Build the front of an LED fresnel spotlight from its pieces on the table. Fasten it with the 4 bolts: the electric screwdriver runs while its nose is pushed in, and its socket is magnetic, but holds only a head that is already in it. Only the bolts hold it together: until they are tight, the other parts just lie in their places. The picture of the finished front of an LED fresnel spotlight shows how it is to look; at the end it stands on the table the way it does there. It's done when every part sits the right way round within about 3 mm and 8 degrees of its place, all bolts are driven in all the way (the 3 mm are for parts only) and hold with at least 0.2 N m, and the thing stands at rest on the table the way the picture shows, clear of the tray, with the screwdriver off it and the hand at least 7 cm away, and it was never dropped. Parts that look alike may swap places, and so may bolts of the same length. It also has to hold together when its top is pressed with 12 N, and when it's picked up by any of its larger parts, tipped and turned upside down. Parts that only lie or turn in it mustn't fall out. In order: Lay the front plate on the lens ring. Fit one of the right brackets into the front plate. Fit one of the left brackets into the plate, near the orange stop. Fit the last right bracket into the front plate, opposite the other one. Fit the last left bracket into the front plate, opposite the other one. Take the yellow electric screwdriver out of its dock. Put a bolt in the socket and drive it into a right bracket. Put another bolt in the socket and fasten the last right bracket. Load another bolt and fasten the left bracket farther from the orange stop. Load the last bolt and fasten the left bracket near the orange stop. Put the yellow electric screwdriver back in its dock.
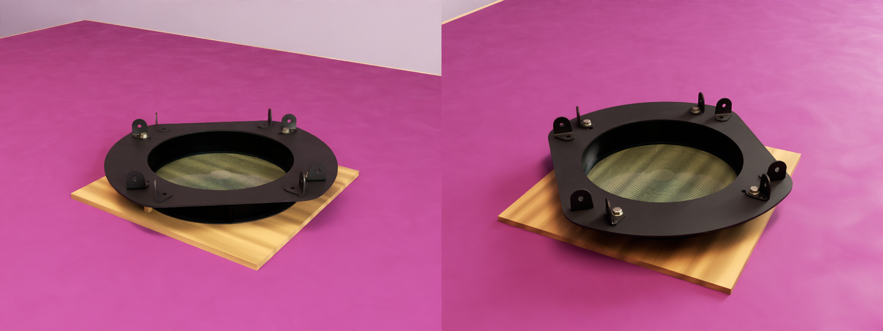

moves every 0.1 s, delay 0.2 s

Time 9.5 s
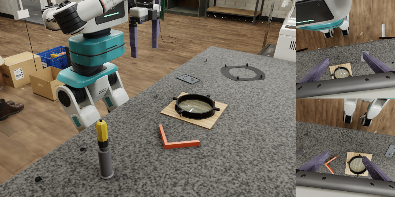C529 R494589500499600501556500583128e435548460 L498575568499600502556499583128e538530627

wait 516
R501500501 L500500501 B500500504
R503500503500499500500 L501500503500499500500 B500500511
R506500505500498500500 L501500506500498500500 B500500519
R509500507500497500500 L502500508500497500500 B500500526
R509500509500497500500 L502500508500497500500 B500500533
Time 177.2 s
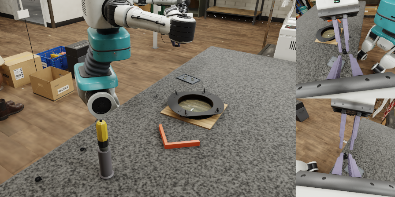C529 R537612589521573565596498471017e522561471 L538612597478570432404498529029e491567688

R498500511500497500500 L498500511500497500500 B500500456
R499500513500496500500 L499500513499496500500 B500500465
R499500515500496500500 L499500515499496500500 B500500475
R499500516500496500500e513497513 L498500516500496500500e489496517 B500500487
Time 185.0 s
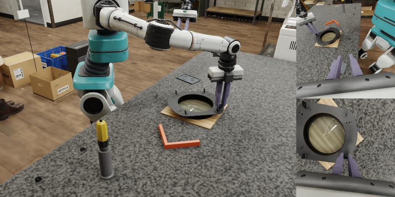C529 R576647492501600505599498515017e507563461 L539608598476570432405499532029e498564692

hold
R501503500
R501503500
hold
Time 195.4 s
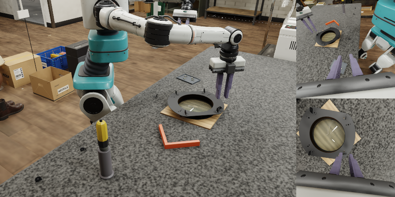C529 R576637491501600505599498515030e506559460 L539608598476570432405499532029e498564692

R498513501498496501500
R498516500498497501500
R499517500499497500508
R500515501499498500500
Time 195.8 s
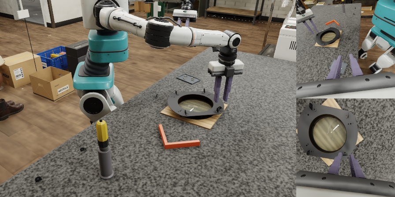C529 R575642491500600502598499520027e507561461 L539608598476570432405499532029e498564692

R500512501
R501509501
R500508500
R499508500
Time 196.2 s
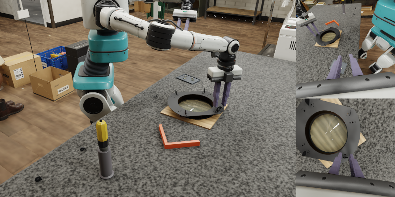C529 R575648492500600501598500521028e508563462 L539608598476570432405499532029e498564692

R499506500
R500504500
hold
hold
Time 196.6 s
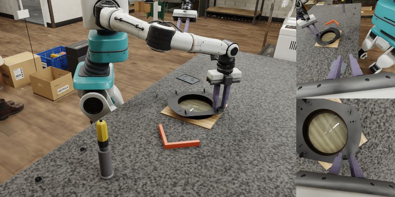C529 R575650492500600501598500521028e508564462 L539608598476570432405499532029e498564692

R500501501500499500497
hold
R500501501500500500500
R500501500500500500497
hold
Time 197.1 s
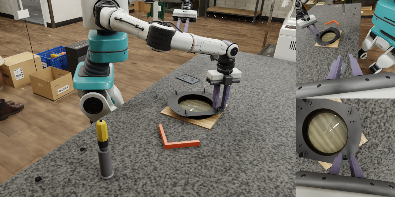C529 R575650492500600501598500522025e508564462 L539608598476570432405499532029e498564692

R500501500500500500497
hold
hold
hold
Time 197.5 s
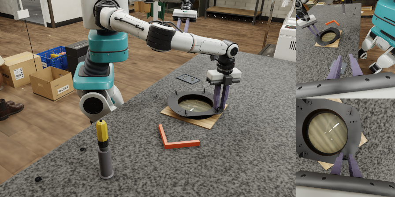C529 R575650492500600501598500522021e508564462 L539608598476570432405499532029e498564692

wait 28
L500500500500500500503
R500498500 L500500500501498502500
R500494501 L501500500501496504500
R500487501 L501499500502493507500
R499480502501499500500 L500500500504489511497
R497476507502496499500 L499500500505485514500
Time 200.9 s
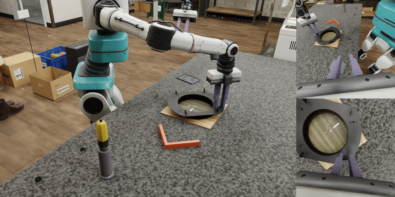C529 R575649492500600501598500522021e508563462 L539608598476569432404494528032e498564692

R495476513502492499500e495489495 L499499501505482516500
R493480519503487498500 L500499501506481518500
R491485525505481497500 L500500501506481518500
R489491529506478497500 L500499501506482518500
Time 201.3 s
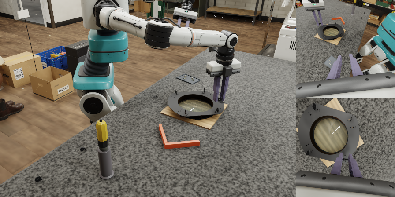C529 R573639496502600503595497530021e506559460 L539608598477569432404471503029e497562693

R488494532506476496500 L499499502506481518500
R486494534506475495500 L500499501506481518503
R484492534506475494500 L500499500506481518500
R484492533506475494500 L499499500506482518500
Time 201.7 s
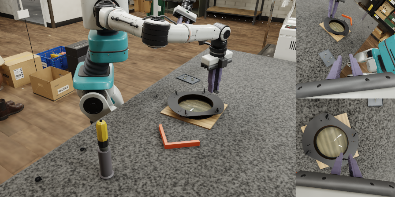C529 R568635509505599513579488560021e503559458 L539607599477569432419448474029e497559693

R486494533506476493500 L499499500506482518500e500490500
R487495533506476492500 L500500501506481518497
R487494533506476492500 L500500501506481517500
R486494533505476491500 L499499501506481518500
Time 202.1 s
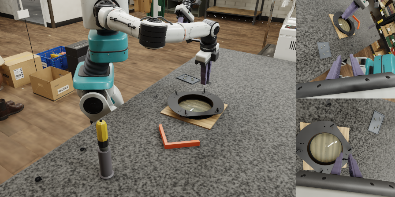C529 R562631524508597524550475583021e501559456 L539607599477569432447432449032e497556693

R486493534505476490500 L499498501506481518508
R486493534505477489500 L499499500506481518500
R486493534504477489500 L500500501506482518500
R486495533504477488500 L500500501506482518500
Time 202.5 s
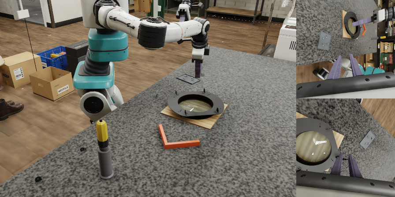C529 R555628539512593535513464592021e501560456 L539606599478570432484428432029e497553693

R487495533504477488500 L500499501507481518500
R488493532504478487500 L499498501507481518500
R488492533504478486500e507499505 L499499501506482518500
R487493534503479486500 L500500500506481518503e499490498
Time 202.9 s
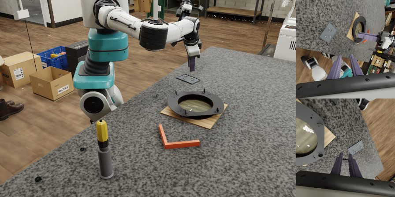C529 R549626553514588545474460588021e503562458 L539606599478570432523436426030e497550693

R487493534503479485500 L500499500506481518500
R486492534503479484500 L500497500506481517500
R485493533503480484500 L499500501506482518500
R485492534503480484500 L499500501506482518497
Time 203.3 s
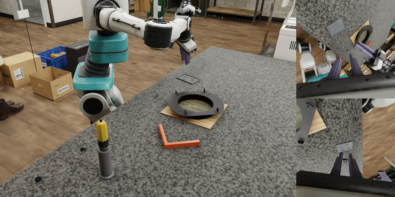C529 R543623567518583554439466572021e507562461 L539606599478570432559454433033e496546692

R484492533503481483500 L500500501506481518500
R486492529502483484500 L499500500506481517500
R488493524502486486500 L499501500506483516508
R492494518502490490500 L499503497505486514500
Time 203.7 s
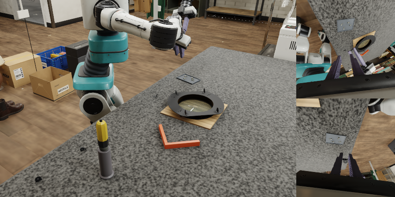C529 R536620582520576562415483549021e512564466 L538605600478570432585479451030e496543692

R495496511501493493500 L498506494504489510500
R498497505 L497508492502493506500
L497508492501497503497
L497508493
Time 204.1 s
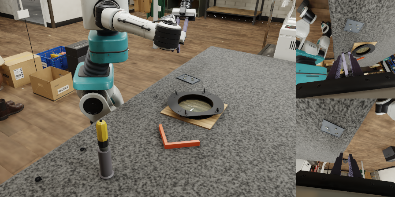C529 R533618588521572566407494536021e514565469 L538607598478571433595499468031e497542691

L499506495500500500500
L499503497
L500501499
hold
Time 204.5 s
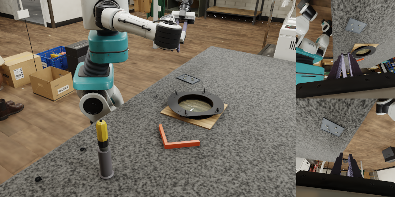C529 R533618588521572567407494536021e514565469 L537610595478571433595501470028e498542690

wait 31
L500500500500500500497
L499501499
L499502497
L498504495499500500500
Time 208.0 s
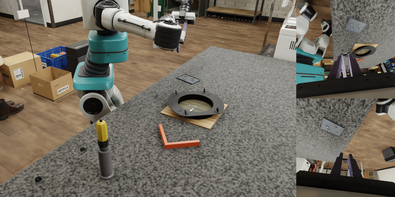C529 R533618588521572566407494536021e514565469 L537610595478571433595500469027e498542690

L498506494
L497507493499500500500
L496507493
L497506494
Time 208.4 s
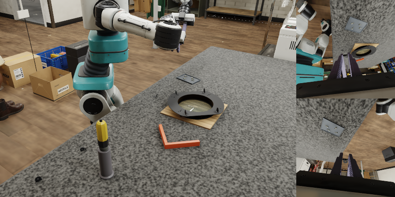C529 R533618588521572566407494536021e514565469 L536612593478570432595500469025e499544689

L498505496499500501500
L499504498
L500502499500500500500
L501500499
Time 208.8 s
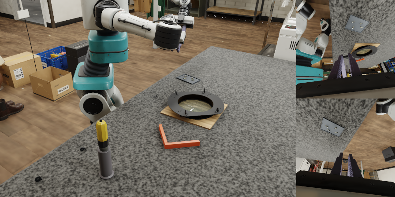C529 R533618588521572566407494536021e514565469 L535615591477569432595501469025e500545688

hold
hold
L500500500500500500497
hold
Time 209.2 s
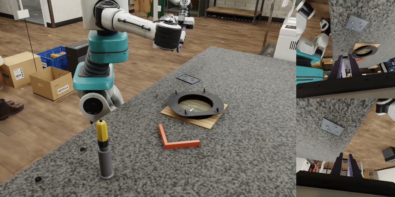C529 R533618588521572566407494536021e514565469 L535615590478570432595501469025e500545688

hold
hold
L500500500500500500497
hold
L500500500500500500497
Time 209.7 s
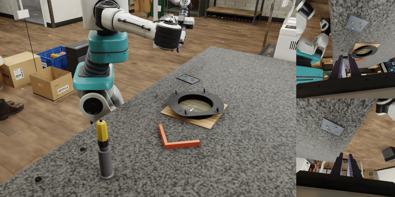C529 R533618588521572566407494536021e514565469 L535615590478570432595501469019e500545688

hold
L500500500500500500497
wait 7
R500500500500499500508
hold
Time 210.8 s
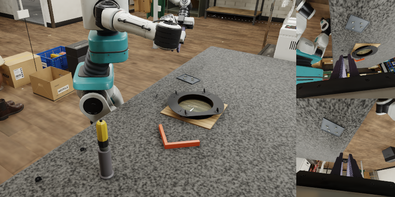C529 R533618588521572566407494536021e514565469 L535615591477570432595501469018e500545688

hold
hold
hold
R499499499
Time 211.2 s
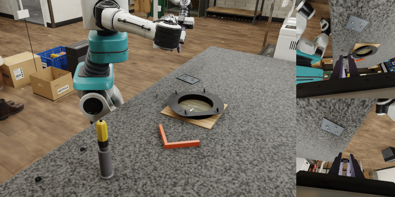C529 R533618588521572567407494535029e514564469 L535615591477570432595501469018e500545688

R499497498
R499495496
R498493493
R498491492
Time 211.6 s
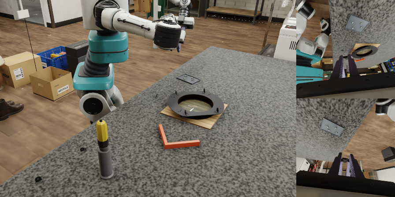C529 R533616587521572567407494535029e513564468 L535615591477570432595501469018e500545688

R498491492
R498493493
R498495495
R499497497
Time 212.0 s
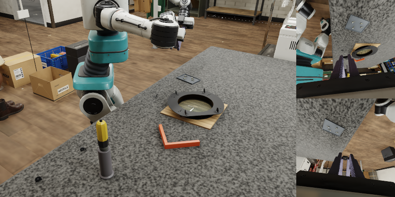C529 R532613584521571567407494535029e510562465 L535615590477570432595501469018e500545688

hold
hold
hold
hold
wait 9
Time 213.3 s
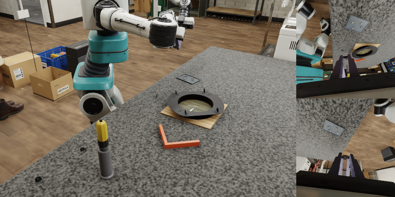C529 R531612583521572567407494535029e510561464 L535615591477570432595501469018e500545688

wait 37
B500500499
R500500499500501500500 L500500498 B500500494
R501500495500502500500 L501500495500502500500 B500500486
R501500491500503500500 L501500490500503500500 B500500477
R500500488500503500500 L501500487500503500500 B500500468
R499500487500504500500 L500500487500504500500 B500500459
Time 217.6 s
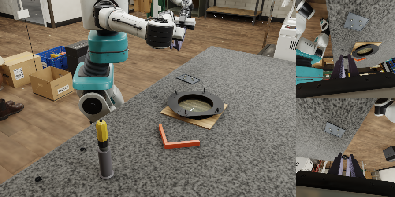C529 R532612578525572565409494541029e504561460 L535615584473570433593501463018e506545683

R499500487500504500500 L500500487500504500500 B500500451
R499500487500503500500 L500500487500503500500 B500500445
R498500488500503500500 L499500488500503500500e506497487 B500500439
R497500490500503500500 L498500489500503499500 B500500433
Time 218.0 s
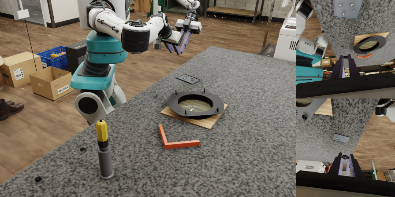C529 R530612558538572559419494558029e480561448 L535615565460570440584501446018e523546666

R497501491500503500500 L498500490500503499500 B500500428
R498501492500503500500 L498500492500502500500 B500500424
R497500494500502500500 L498499493500502500500 B500500421
R497499495 L497500495 B500500420
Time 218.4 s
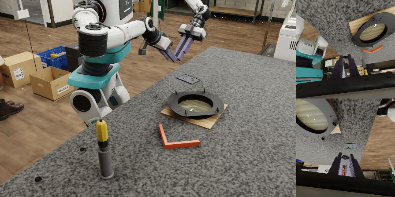C529 R522612535552572547437494577029e447561440 L528615540447570452567501426018e541546640

R498499497500501500500 L498500497500501500500 B500500419
R499500499 L499500498 B500500419
B500500420
R500500500 L500500500 B500500422
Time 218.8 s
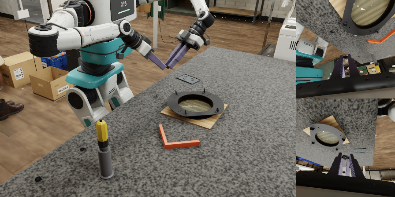C529 R507612514562571532459494591029e410561442 L515615517436570468545501411018e553546610

R502500501 L501500502 B500500426
R503500502500499500500 L503500504500499500500 B500500430
R505500504500498500500 L505500504500498500500 B500500435
R506500505500498500500 L506500505499497500500 B500500441
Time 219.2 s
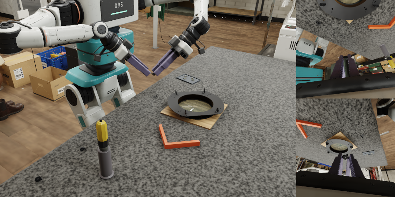C529 R492612500568571518480494598029e381561451 L500615501430570483524501403018e558546583

R507500505500498500500 L507500505499497500500 B500500448
R508500505500497500500 L508500506500497500500 B500500455
R509500505500497500500 L509500506500497500500 B500500463
R510500505500497500500 L510500506500497500500 B500500471
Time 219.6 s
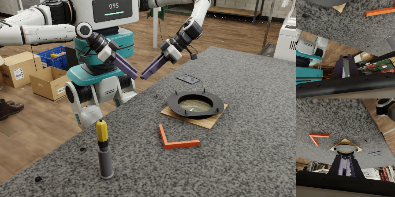C529 R482612494569571509493494600029e365561460 L489615493429570491512500401018e559545568

R511500506500496500500 L511500507500496500500 B500500480
R511500507500496500500 L512500507500496500500 B500500489
R511500507500496500500 L512500508500496500500
R511500506500496500500 L510500507500497500500
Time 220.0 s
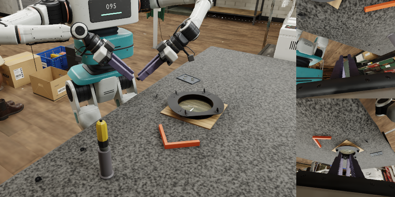C529 R481612493570571508494494600029e363562462 L489615493429570492511500401018e561545565

R508500504 L507500505500498500500
R504500502500499500500 L504500502
hold
hold
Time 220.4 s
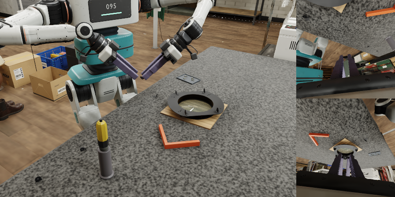C529 R484612495569571511490494599029e368562460 L492615495429570489515500401018e563544570

hold
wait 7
R498498499 L503501500499501499500
R494496498500501501500 L508502500497503498500
R488497493502502503500 L517505499495507495500
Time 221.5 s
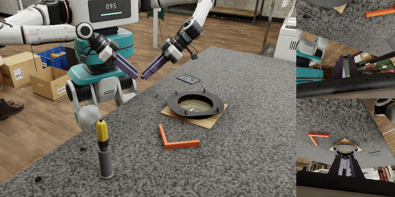C529 R484612495569571511490494599029e367562461 L492615495430570490514500401018e563544570

R483501486504505505500 L525508498493510492500
R479509477506508508500 L533510498490513490500
R475517470507511512500 L539512498488516489500
R475522465508513514500 L542515498488518487500
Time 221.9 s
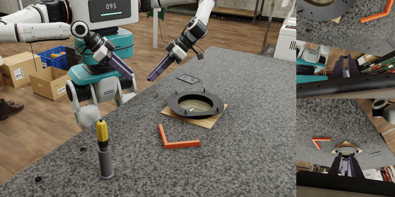C529 R477613489564576510498488599029e361560463 L503618494436576491499488401018e564545570

R475526462508515515505 L543517498488519487500
R474528461508516516500 L543516497489520487500
R474528461507516516509e504498498 L544516496490520487500
R474527461506517515500 L543515496491520487500
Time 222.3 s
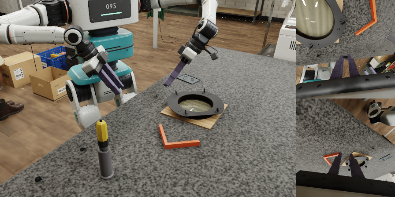C529 R466623473548587508523479595030e359560464 L521625494449586493468473409018e564547570

R473525461504517515500 L543515498491521487500
R473526461503518515500 L543513498492521487500
R473526461503518515500 L542511499493521488500
R473526461502518515500 L542512499494522488500
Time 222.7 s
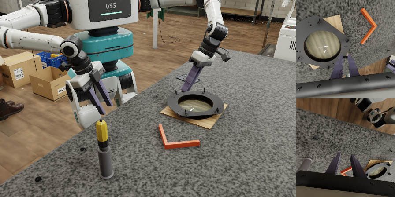C529 R455634456529595505551480583038e361560463 L540632493464593495437471428018e563548568

R473524462501518515500 L543513498495522488500
R476522464500517513500e517500494 L544512496496523488500
R481519468499515511500 L544512496497523488500
R487514475499511509500 L540512497498520489500
